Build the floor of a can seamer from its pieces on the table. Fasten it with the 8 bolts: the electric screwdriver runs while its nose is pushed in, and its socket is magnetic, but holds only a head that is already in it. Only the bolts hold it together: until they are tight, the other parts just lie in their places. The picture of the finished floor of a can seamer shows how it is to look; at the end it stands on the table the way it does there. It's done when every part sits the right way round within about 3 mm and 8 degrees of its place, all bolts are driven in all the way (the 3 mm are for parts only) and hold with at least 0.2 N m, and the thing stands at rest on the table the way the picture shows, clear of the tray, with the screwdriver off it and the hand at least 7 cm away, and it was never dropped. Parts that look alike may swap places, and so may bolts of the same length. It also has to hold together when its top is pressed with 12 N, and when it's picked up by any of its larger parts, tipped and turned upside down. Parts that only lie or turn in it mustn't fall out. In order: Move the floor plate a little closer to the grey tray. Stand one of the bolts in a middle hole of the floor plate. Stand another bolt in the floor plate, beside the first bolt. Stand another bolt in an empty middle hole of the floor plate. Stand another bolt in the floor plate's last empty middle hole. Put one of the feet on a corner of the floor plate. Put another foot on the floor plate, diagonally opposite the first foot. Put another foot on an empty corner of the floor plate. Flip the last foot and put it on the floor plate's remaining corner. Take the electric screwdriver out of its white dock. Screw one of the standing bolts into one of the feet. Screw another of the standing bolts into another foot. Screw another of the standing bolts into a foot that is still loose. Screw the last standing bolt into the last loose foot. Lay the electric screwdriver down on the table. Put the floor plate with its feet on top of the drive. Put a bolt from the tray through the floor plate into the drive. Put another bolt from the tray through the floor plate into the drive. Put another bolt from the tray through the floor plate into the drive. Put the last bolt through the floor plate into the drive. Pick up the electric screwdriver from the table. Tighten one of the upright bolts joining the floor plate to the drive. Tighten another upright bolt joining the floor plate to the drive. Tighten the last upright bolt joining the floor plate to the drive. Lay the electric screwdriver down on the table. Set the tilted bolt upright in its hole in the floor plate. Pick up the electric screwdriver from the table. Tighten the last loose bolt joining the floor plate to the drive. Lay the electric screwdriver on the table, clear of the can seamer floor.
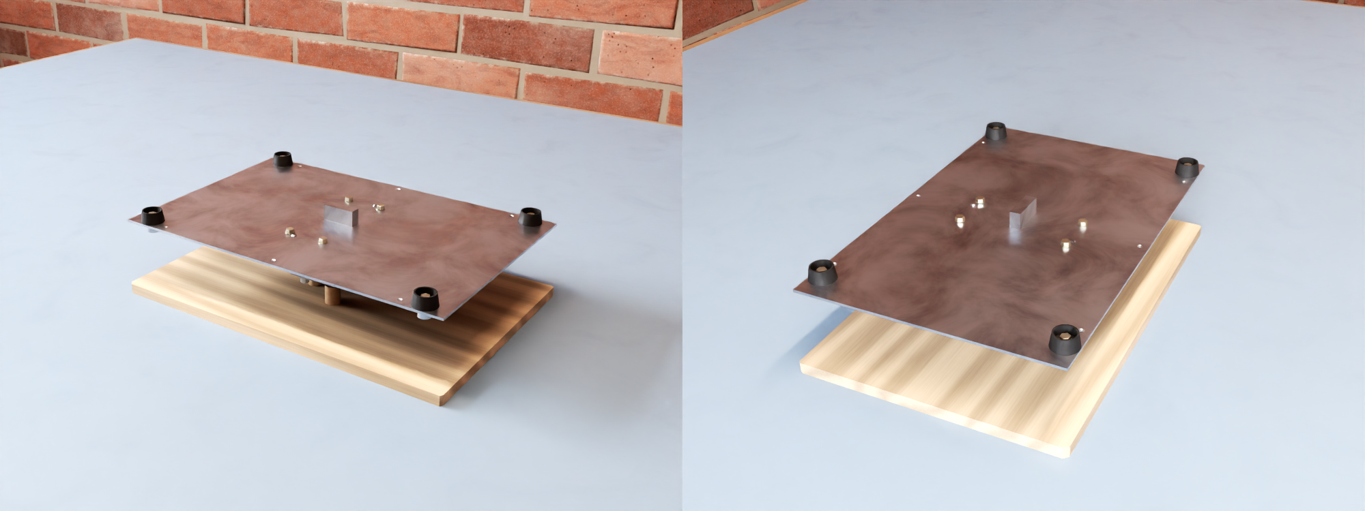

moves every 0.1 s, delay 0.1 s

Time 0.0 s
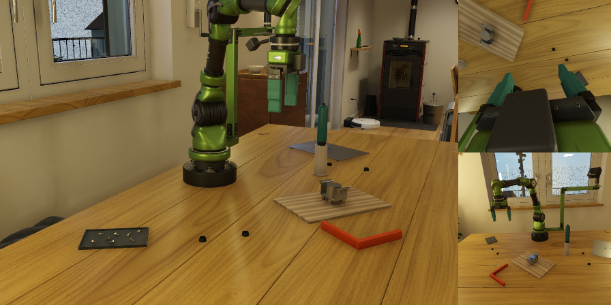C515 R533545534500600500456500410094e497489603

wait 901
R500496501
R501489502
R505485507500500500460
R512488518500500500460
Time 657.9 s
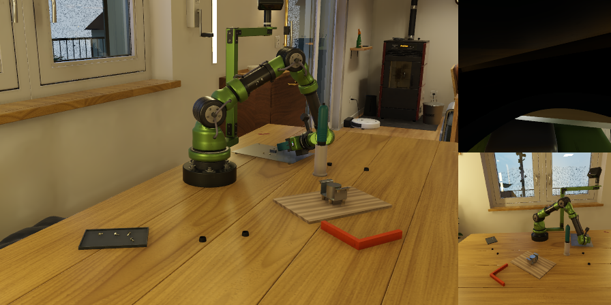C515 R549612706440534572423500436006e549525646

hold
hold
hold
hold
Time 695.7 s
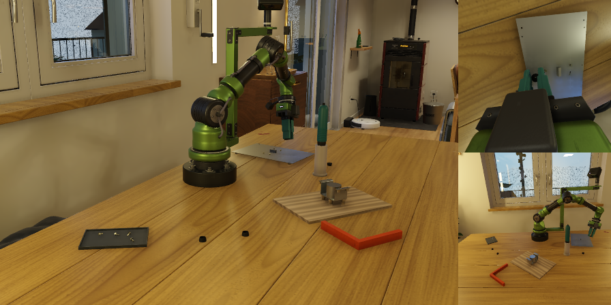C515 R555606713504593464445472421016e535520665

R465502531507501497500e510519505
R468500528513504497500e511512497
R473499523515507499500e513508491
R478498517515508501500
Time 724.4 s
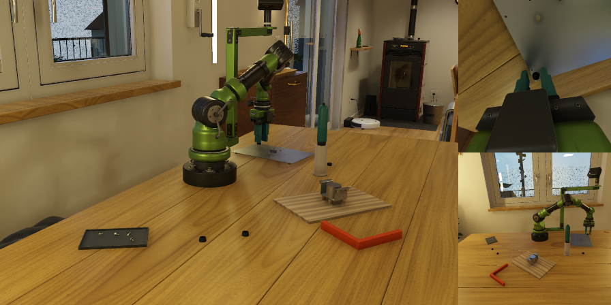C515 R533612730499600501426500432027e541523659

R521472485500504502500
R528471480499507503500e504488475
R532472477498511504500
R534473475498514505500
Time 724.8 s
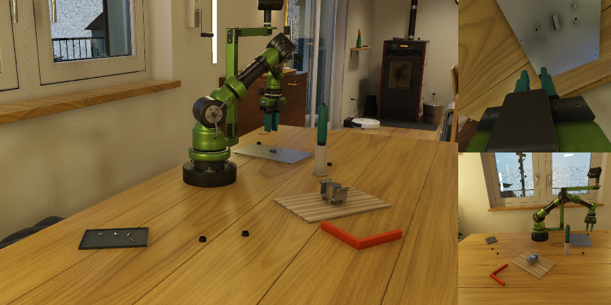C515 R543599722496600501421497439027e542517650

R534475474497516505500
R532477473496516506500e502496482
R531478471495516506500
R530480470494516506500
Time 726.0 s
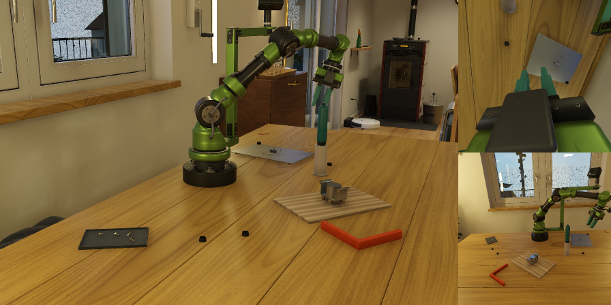C515 R580568681469594484405470511027e543512635

R511478459488514500500
R509478458488514499500
R507479457488514498500
R505479456489514497500
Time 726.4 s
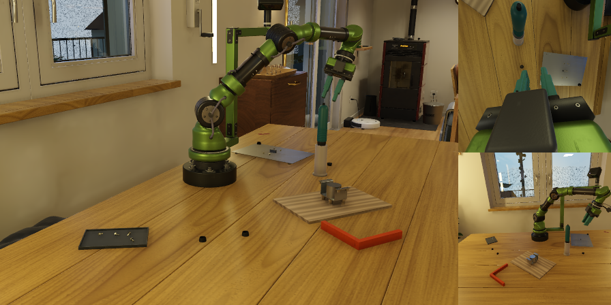C515 R585558662465591476410475537027e540509634

R502481454489514497500e491490488
R500483453489514496500
R498485453490514495500
R496487452490514494500
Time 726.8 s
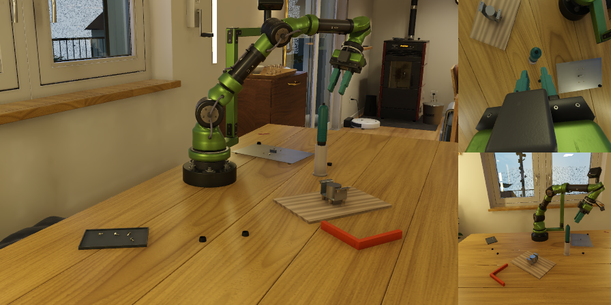C515 R586550642464588470420488558027e536504629

R493490452491515493500
R491491452492515493500
R490494452492514493500
R488497452493514492500e477488481
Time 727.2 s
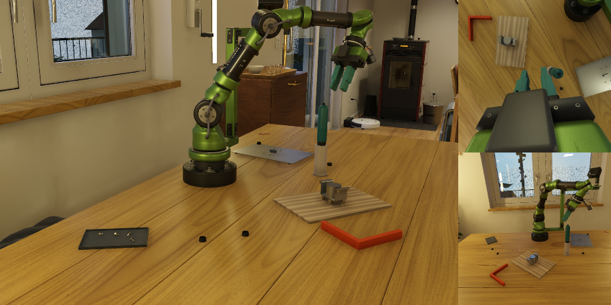C515 R583546621466588466435504576027e528498621

R485500453494515491500
R483502453495515491500
R482505455496515491500
R481507456496515490500
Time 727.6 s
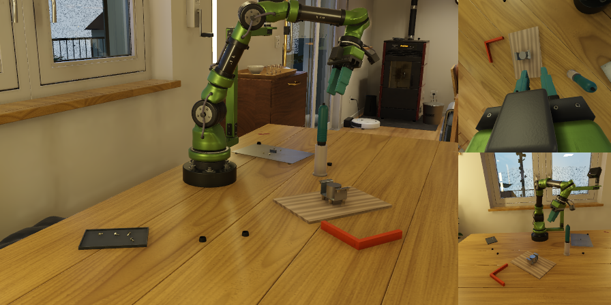C515 R576546599470589466455518588027e517493614

R480509456497515490500
R480510455499515490500
R479513456499515490500
R478515459500515491500
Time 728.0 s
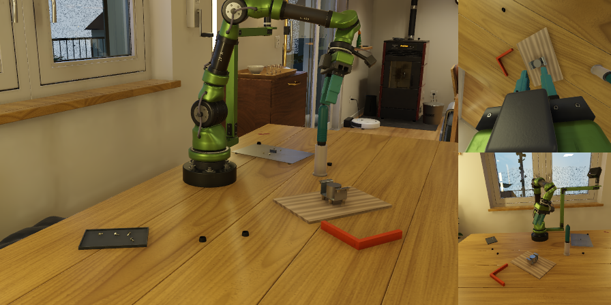C515 R567551580477592470481526595027e506489613

R477516461501515491500
R476517462501515491500
R475519463501515492500
R475521464502515492500
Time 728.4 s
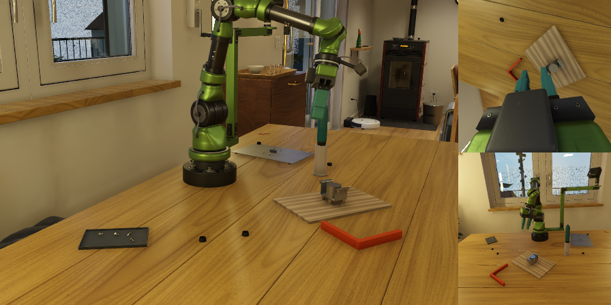C515 R557558562483596476507526596027e500488613

R475522465503515492500
R475524466503515492500
R474526468503515493500
R473526469504515494500
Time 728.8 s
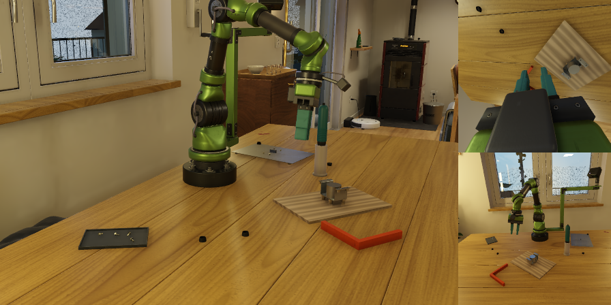C515 R546569547490598483532519593027e498488609

R472527471504515494500
R471529473504515495500
R471531474504515496500
R471532474504515496500e498510472
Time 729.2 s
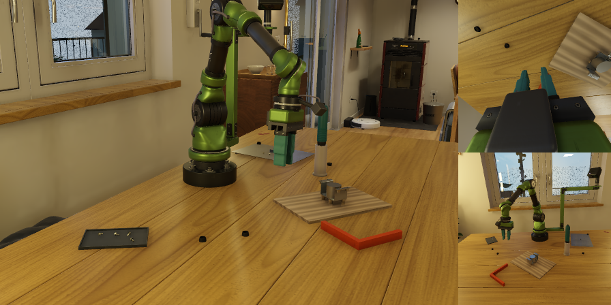C515 R533582534495600492554509583027e499490600

R471532476503513497500
R471531478503511497500
R473530481503509498500
R475528485502507499500
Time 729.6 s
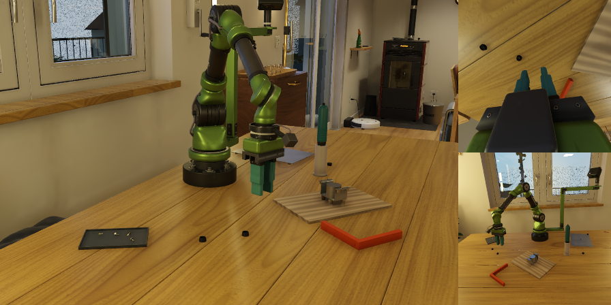C515 R520596524499600498570502572027e499495588

R480525489501504499500
R484522491
R489518494500501500500
R494515497
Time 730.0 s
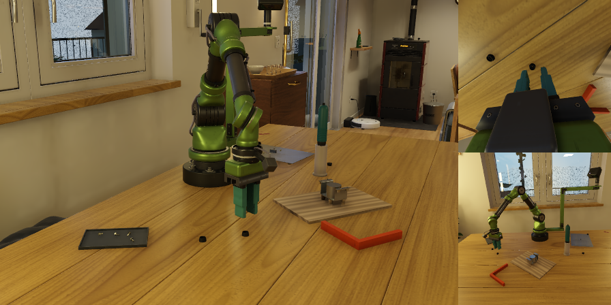C515 R512607519500600500574500568027e498500579

R497509499
R499504500
hold
hold
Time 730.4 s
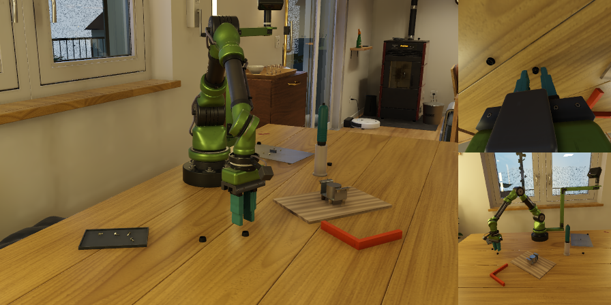C515 R511610518500600500574500567027e498502576

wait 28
R500504500
R500508500
R500510500
R500510500
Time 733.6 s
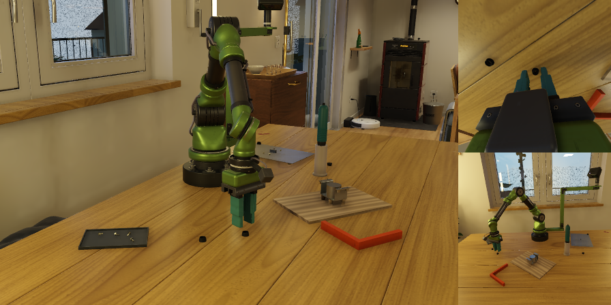C515 R511612518500600500574500567027e498503575

R500509501
R500507501
R500506500
R500504500
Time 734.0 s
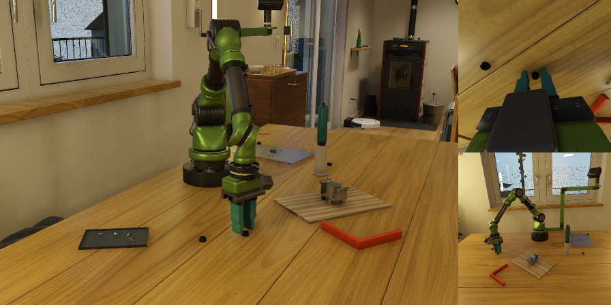C515 R511615519500600500574500567027e499504573

R500502499
R500502500
hold
R500500500500500500473
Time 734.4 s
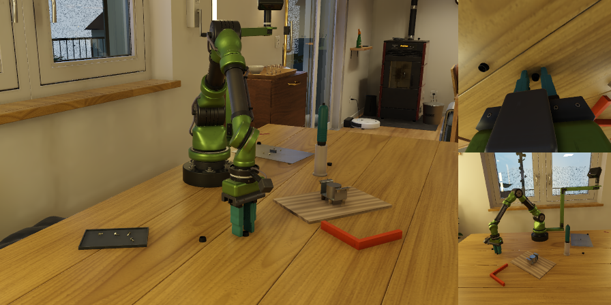C515 R511617518500600500574500567027e499505573

hold
hold
hold
hold
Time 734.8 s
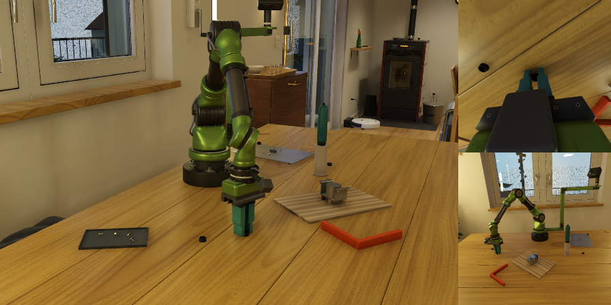C515 R511617518500600500574500567016e499505573

hold
hold
hold
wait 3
Re532503507
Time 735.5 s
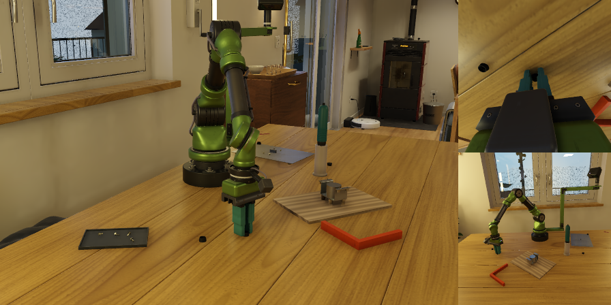C515 R511617518500600500574500567015e499505573

hold
hold
hold
hold
